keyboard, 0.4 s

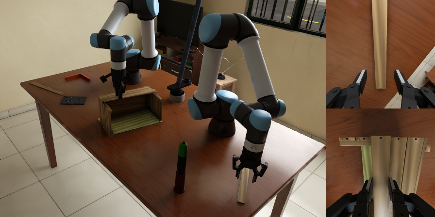R -203 684 1348, -1 100 0, -51 -1 86, 31. L 379 806 887, 0 100 0, 94 0 -34, 55. Camera 1638, 2 49 87, 100 -4 0

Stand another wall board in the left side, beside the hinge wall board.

R> f3 x9 L> x1
